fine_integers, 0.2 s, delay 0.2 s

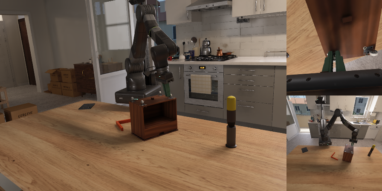R 451 412 207, -14 11 -98, -61 -79 0, 6. Base. Camera 1615 877 503, -86 -45 -23, -45 89 -7
45082,41167,20721,-29053,9939,2631,606,0,0,0

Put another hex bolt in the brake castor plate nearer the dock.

45068,41158,20469,-29051,9933,2636,0,-6,0,0
